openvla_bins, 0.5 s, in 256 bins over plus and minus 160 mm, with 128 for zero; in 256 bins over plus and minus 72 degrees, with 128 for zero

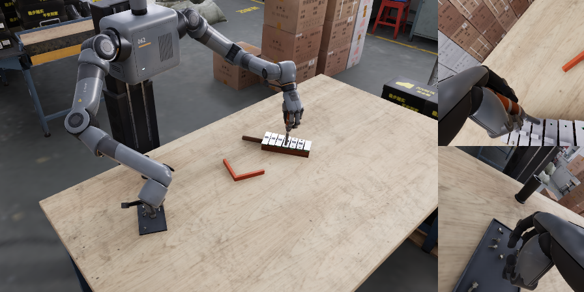R -237 237 1320, -1 79 62, -15 -61 78, 3, tips 17 33 107, 25 60 109, 6 44 75, -13 40 67. L 294 -93 1539, 1 80 59, -32 -56 76, 22, tips 18 -25 123, 25 -62 124, 6 -63 125, -14 -42 56. Base. Camera 991, -1 -81 -59

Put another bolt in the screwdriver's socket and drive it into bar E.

125 133 130 123 118 132 7 128 128 128 128 128 128 128 128 128 128 128 128 128 128 128 128 128 128 18 127 128 129 128 128 128 128 128 128 128 128 128 128 128 128
